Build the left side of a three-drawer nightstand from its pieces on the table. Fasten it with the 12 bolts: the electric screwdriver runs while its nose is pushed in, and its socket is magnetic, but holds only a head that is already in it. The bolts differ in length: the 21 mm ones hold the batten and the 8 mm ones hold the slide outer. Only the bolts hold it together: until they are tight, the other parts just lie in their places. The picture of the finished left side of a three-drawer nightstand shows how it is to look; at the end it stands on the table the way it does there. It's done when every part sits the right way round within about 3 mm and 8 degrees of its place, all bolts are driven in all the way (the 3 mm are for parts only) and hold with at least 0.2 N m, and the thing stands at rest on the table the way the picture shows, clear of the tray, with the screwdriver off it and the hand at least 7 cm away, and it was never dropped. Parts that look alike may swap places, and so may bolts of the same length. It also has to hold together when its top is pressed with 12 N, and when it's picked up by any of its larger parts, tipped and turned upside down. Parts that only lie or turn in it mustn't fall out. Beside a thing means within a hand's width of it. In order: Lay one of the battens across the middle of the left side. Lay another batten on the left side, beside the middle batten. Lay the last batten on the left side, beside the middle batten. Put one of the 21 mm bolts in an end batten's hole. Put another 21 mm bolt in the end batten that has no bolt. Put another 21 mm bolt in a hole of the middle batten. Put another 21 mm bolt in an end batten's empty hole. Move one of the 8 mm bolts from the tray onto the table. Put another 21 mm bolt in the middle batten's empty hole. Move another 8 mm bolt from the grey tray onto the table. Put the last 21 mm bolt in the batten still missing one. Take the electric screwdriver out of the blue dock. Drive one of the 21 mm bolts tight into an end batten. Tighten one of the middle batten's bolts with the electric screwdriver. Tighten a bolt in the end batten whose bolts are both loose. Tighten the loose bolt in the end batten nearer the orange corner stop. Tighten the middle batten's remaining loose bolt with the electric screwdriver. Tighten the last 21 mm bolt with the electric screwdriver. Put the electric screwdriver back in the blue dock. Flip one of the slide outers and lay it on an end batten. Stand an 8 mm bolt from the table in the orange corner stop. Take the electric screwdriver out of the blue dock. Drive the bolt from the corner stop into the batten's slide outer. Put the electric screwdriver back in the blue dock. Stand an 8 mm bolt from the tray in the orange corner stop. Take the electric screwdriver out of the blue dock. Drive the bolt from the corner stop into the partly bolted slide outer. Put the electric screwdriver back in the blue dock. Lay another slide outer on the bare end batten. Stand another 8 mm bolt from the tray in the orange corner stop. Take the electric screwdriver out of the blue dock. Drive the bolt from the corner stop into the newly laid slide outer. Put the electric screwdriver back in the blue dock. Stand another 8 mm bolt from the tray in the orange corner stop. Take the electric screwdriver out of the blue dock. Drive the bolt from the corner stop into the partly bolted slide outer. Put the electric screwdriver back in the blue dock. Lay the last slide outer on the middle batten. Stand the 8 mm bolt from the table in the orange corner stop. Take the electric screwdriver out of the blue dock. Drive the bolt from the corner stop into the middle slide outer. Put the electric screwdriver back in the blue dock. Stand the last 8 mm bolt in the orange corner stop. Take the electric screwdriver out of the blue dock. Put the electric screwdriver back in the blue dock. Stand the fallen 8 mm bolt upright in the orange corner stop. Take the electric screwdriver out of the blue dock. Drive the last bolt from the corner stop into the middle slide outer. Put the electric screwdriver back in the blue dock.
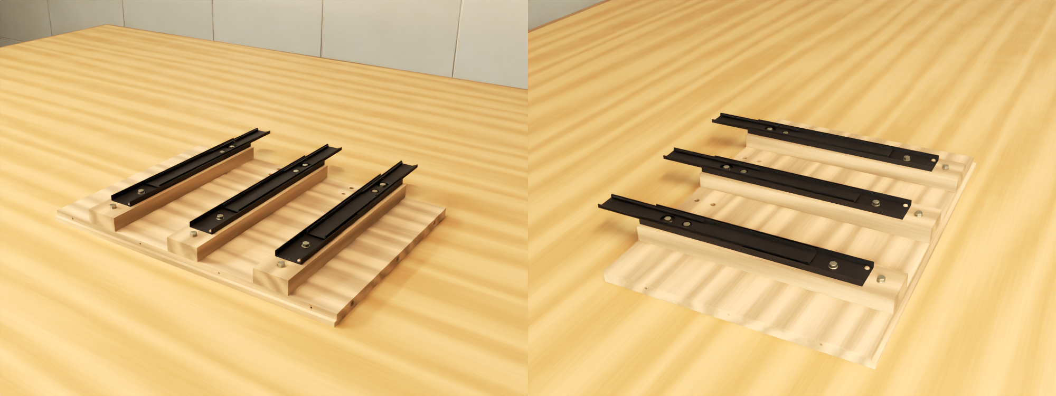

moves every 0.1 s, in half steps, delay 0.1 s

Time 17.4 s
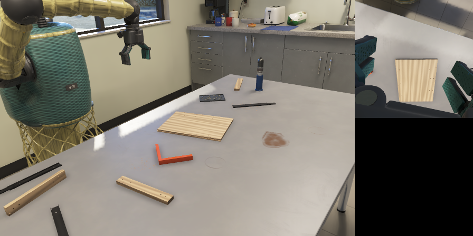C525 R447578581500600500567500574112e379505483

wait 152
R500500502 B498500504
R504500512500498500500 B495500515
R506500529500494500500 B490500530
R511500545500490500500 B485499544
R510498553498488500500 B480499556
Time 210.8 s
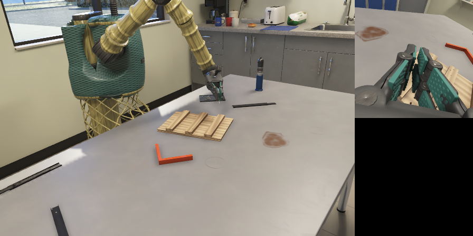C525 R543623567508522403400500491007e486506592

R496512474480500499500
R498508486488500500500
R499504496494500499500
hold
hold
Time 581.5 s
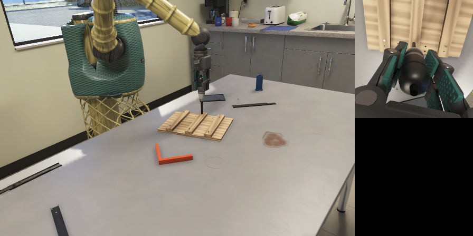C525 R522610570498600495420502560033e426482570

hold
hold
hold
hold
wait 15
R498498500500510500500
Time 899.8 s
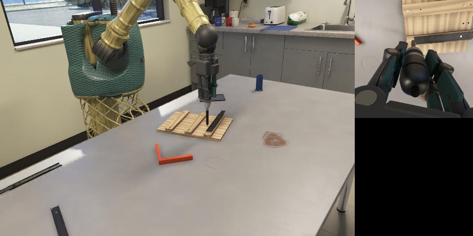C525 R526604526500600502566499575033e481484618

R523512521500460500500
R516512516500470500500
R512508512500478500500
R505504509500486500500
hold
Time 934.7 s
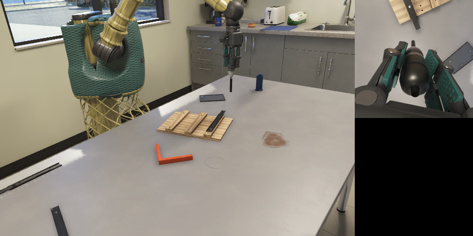C525 R561586581498600501455498589033e474472639

R561492584502464498500
R561490584502464500500
R559490584500462500500
R559492586500462500500e522516525
R559494588502464498500
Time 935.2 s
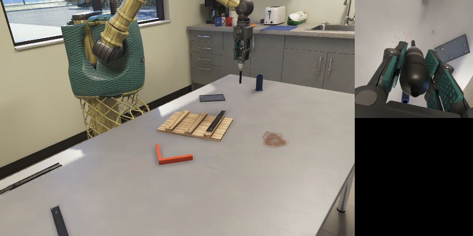C525 R580584607498600500424498565033e480476647

R561498588502464498500
R559498586500462500500
R557498587500462500500e530528524
R559498588500462498500
R561500586502460498500
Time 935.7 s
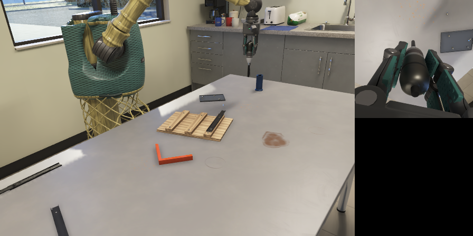C525 R596584631497600500406498533033e488483654

R560504582502458500500
R558512582500458500500
R554514581500458498500e538544525
R549512574502460498500
R541512559502464500500
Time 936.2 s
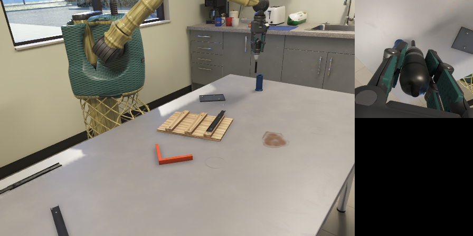C525 R612587654498600499400498494033e499496658

R533512544500470500500
R523510533500476498500
R514506524500484498500
R506502513502490500500
hold
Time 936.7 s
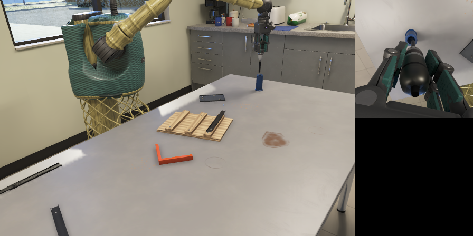C525 R619590664498600499404498471033e504502660

hold
hold
hold
R500498500
hold
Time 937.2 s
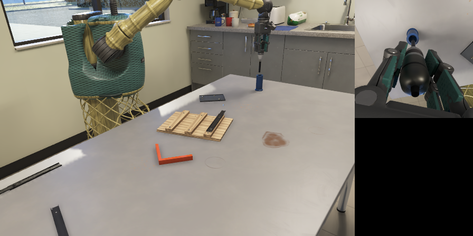C525 R619590664498600499405498470033e504502660

hold
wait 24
R500500500
R500504500498500498500
R500514500
R498526502
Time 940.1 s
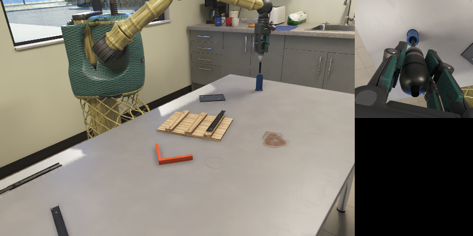C525 R620592664499600498405498470033e504503660

R498540502
R502552502
R502558500
R500560502
R496554503e511516506
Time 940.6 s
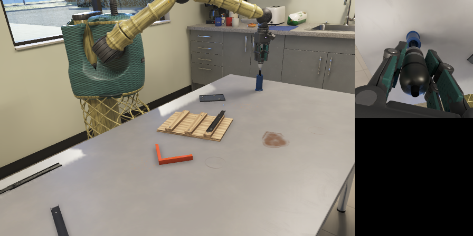C525 R620606664498600498405498470033e507508660

R496538503
R498522500
hold
hold
hold
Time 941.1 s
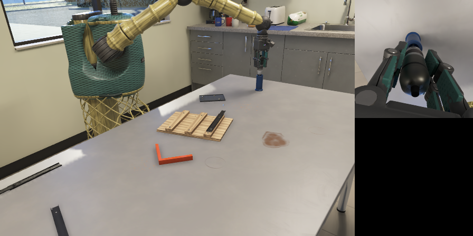C525 R620613664499600498405498470033e509510661

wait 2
R500498500
R500500500
R500502500
R500506500
R500508500
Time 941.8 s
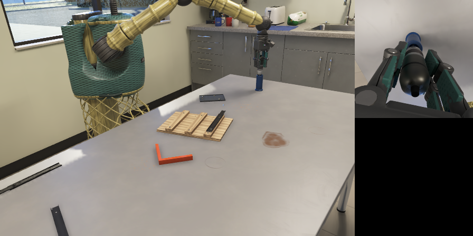C525 R620613664499600498405498470033e509511660

R500510500
R500508500
R498508500
R496508501
R496506501
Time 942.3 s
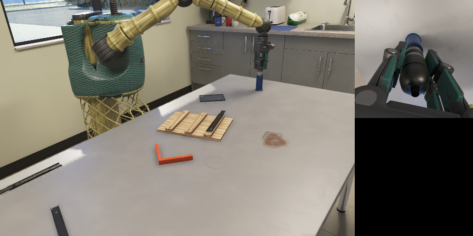C525 R620616664499600498405498470033e510512660

R498496500
hold
hold
hold
hold
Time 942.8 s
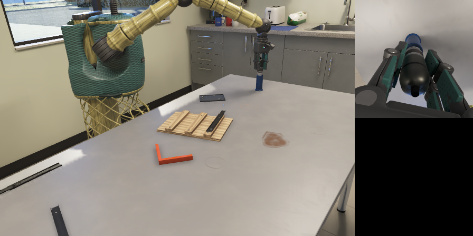C525 R620616664499600498405499470033e509511660

hold
hold
hold
R498500502500498500517
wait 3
R500496500
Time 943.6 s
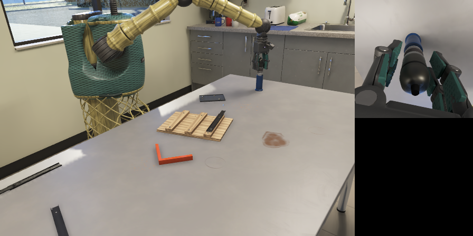C525 R620617664499600498405499469050e509511660

R498490500
R498478500
R500464502
R503448504500500500507
R501432504
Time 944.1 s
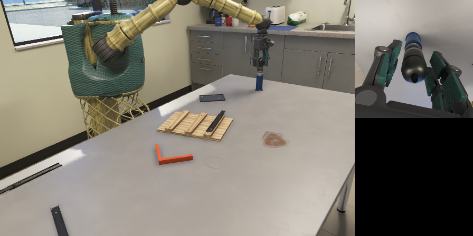C525 R620609664499600498405499469051e508508660

R499428504500500500512
R498434502
R502446500
R502462500
R500478500
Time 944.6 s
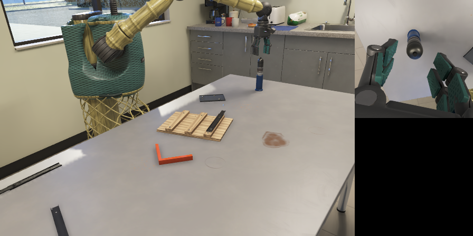C525 R620593665499600498405499469062e504503660

hold
hold
hold
hold
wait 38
R493496497
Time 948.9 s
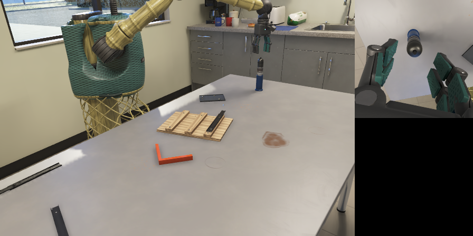C525 R620592665499600498405499469062e504503660

R483494494500498500500
R470490490500496500500
R458486486500494500473
R441486480500492500500e457444494
R428490478500490500471
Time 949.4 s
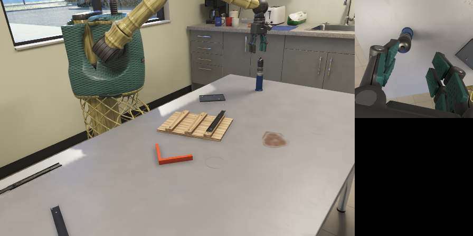C525 R610589661499600498406499465034e496492658

R416498476498488500500
R409504471498488500500
R407514469500488500500
R409524469500488500500
R413538472500488500500e457462482
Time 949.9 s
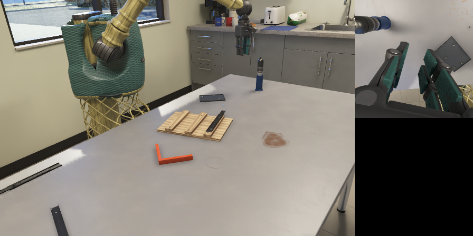C525 R585592653501600498411500454029e480476652

R416548478498488500503
R419558481498490502500
R422566481500490502497
R432572477500492500500
R440578478498492500500
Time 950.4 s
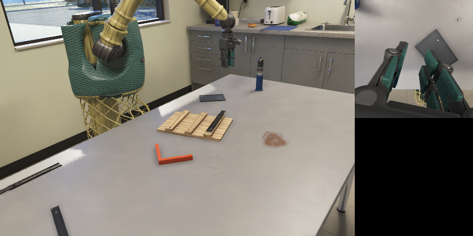C525 R564609647502600497416500446027e474471647

R449586485498492500500
R458592488500494500500e531524491
R464590487500496500500
R472584490500496500500
R481570497500496500500
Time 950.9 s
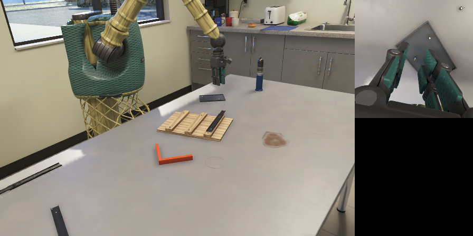C525 R553634643502600497419500441027e482478644

R488554498
R492538499
R496526501
R500514500
R500504500500498500500
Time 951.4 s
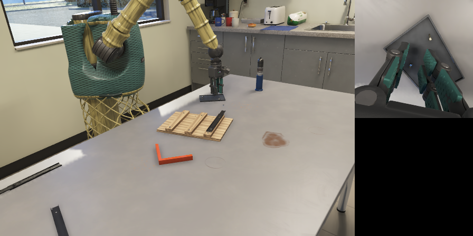C525 R551643643502600497420500440027e487483643

hold
hold
hold
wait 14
R500500500500500500492
R500502500500502500500
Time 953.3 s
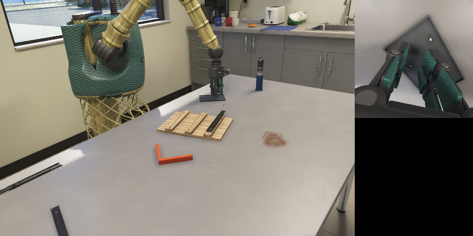C525 R551644643502600497420500440026e488483643

R500504500500504500491
R500506500500504500500
R500506500500506500500
R500508500
R500508498500504500500
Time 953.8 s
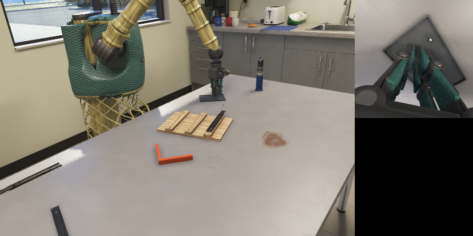C525 R551645643502600497418500443011e488484643

R500508498
R500510500e506506513
R500510500
R500508502
R500506500
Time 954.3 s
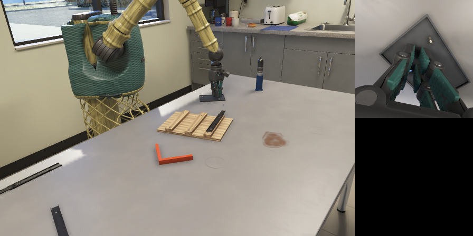C525 R551648642502600497417500444011e490486645

R500506500
R500506500
hold
R500500500
hold
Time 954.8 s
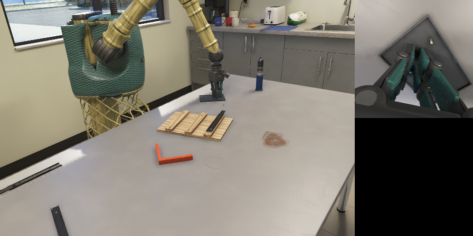C525 R551649642502600497417500444011e491486645

hold
hold
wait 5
R498500500498500500495
R498500500498500500495
hold
